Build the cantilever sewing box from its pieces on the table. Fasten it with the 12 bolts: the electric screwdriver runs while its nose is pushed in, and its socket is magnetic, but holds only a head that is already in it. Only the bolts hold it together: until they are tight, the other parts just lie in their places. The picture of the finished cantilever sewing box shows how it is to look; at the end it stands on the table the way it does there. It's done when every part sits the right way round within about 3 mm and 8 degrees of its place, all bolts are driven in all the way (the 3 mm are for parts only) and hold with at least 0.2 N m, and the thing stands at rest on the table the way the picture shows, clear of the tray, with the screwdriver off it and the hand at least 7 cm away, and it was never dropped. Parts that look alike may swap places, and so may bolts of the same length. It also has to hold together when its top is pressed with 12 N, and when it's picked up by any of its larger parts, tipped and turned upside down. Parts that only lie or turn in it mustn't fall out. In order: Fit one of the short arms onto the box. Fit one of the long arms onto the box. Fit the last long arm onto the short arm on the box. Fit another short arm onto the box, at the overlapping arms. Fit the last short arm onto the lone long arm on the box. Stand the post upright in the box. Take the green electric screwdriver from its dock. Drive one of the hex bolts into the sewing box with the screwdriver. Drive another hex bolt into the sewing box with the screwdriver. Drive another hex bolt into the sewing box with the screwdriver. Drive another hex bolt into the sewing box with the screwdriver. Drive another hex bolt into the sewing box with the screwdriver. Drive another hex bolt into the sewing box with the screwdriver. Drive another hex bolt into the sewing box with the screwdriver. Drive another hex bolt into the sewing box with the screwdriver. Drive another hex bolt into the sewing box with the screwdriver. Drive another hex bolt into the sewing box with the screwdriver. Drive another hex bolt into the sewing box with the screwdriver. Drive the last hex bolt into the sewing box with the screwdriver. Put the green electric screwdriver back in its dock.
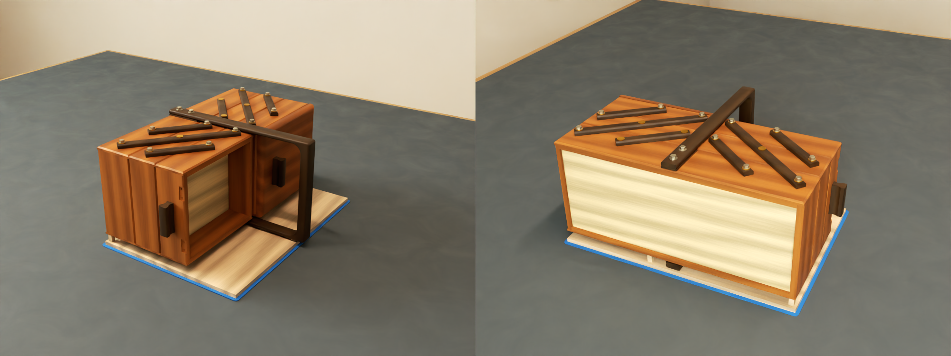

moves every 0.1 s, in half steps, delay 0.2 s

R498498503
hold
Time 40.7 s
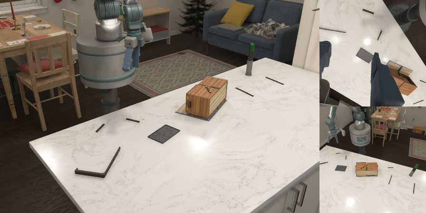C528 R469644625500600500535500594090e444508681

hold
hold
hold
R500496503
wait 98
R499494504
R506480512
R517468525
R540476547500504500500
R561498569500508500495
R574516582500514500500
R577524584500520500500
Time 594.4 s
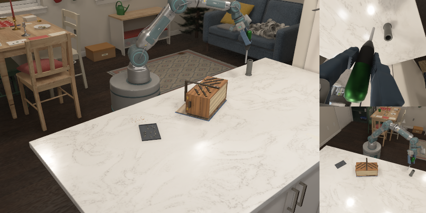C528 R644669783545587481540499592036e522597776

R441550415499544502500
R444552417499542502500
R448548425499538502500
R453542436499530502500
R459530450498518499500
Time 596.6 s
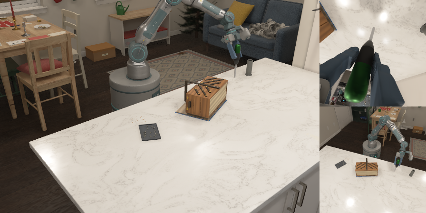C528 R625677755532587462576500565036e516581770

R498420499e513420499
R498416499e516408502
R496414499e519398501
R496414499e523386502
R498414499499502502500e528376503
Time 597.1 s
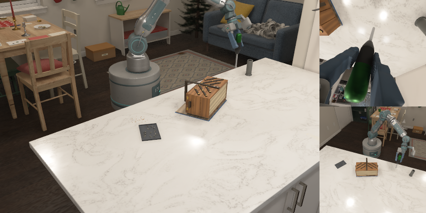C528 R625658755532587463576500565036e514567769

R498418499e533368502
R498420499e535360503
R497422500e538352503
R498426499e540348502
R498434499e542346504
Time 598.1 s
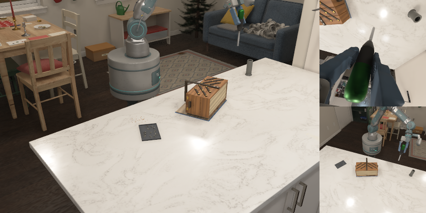C528 R625624755532587462576500565036e512541769

R496486499e542400504
Re538418503
Re533434502
Re529452501
Re522466501
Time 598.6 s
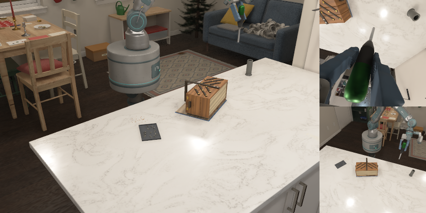C528 R625620755532587462576500564036e515530770

hold
hold
hold
B498497500
B493490500
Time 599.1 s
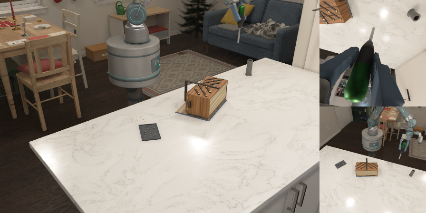C528 R625621755531587462577501564036e517525770

B486481500
B480473500
B474465500
B469458500
B465452500
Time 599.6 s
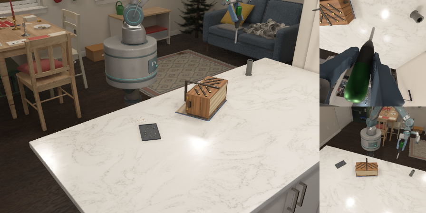C528 R616620749531587462577500564036e506525763

B461447500
B458443500
B457441500
B457441500
B457441500
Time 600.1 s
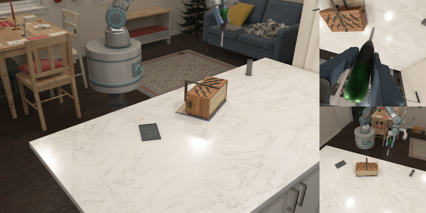C528 R590620731531587462577500564036e479525744

B458443500
B460446500
B464451499
B468456500
R500496500 B473463500
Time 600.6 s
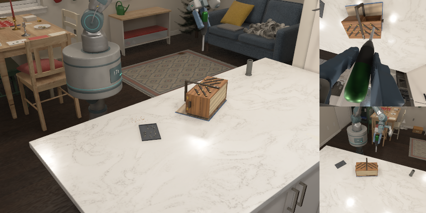C528 R560620712532587462577500564036e450525725

B478471500
B485480500
B491488500
hold
hold
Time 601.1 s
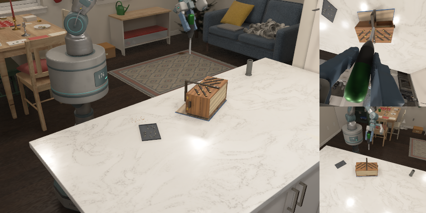C528 R544620701532587462577500564036e436526716

hold
hold
hold
hold
hold
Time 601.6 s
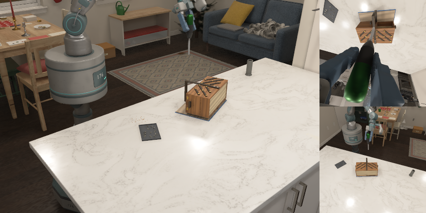C528 R544620701531587462577501564036e436525716

hold
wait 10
R495496496
R479512475500504500500
R459532448500510500500
R444546424500520500500
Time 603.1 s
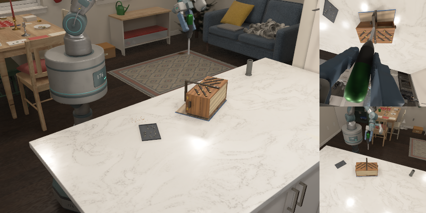C528 R543621699531587462577501564036e436525716

R442548417500530500500
R443548416500538500500
R443548416499542502500
R441548415499544502500
R438548415499544502500
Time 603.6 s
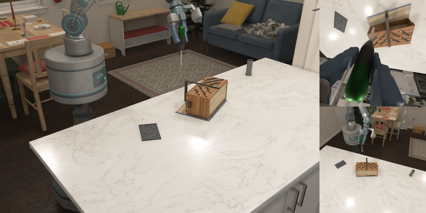C528 R530634679521587455591500542036e436525709

R437546414500544500500
R436548415499544502500
R437548417499544502500
R439550418499542502500
R440548419500542500500
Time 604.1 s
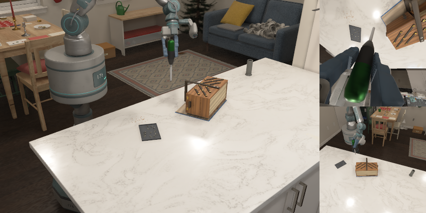C528 R515648658502587451600500504036e441530700

R440548419500542500500
R442546420500542500500
R442550423500542500500
R440552423500542500500
R438556422499542502500
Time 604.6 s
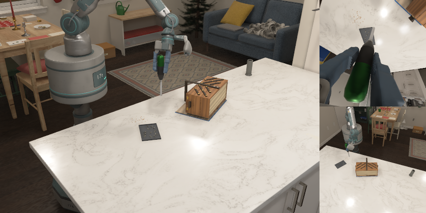C528 R501661637484588454594500467036e447537688

R437558424499540502500
R438560429500538500500
R443558439498528499500
R452554447498520499500
R468548466
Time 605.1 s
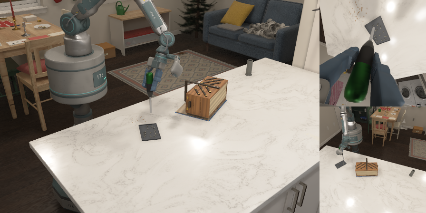C528 R486677618470588462578500438036e450548672

R483542483500504500500
R495526496
hold
hold
hold
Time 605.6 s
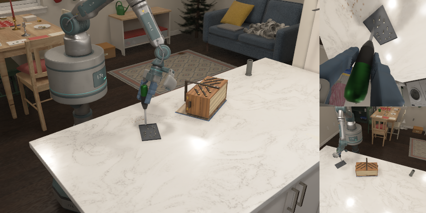C528 R481687612468587463575500434036e452554666

hold
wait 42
R502498501
R505504496
R509510492
R510512490
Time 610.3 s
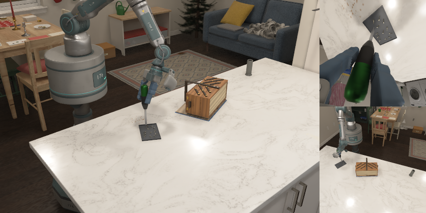C528 R482687612468588463575500434036e453555666

R509510492
hold
hold
hold
hold
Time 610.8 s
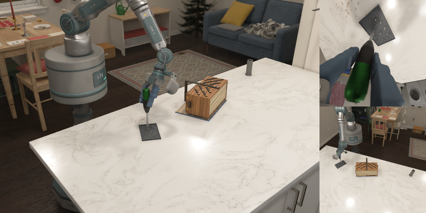C528 R484690610468588464575500434036e454558664

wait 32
R499498502
R499504502
R499506502
R499506504
R499502504
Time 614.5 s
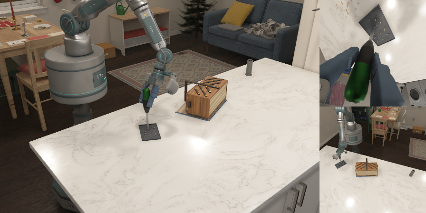C528 R484691610468588464575500434036e455559664

hold
hold
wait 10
R502498501
R508496499502502501500
R517496497500504500500
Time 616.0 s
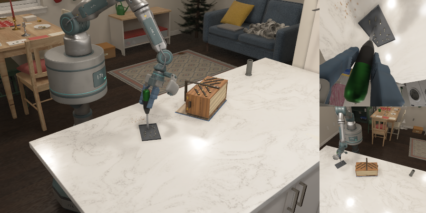C528 R484692610468587463575500434036e455559664

R522496497500508500500
R525498496498510499500
R522498494500508500500
R515498496500506500500
R508498499
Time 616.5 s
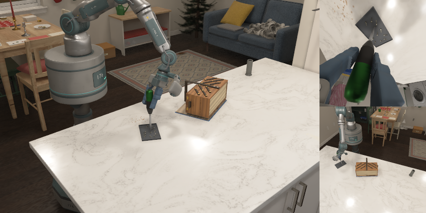C528 R489692609465587466571501430036e457564663

R501494498500502497500
R495482494504504495500
R488474486510506493500
R479478475521510488500
R468494466532516484500
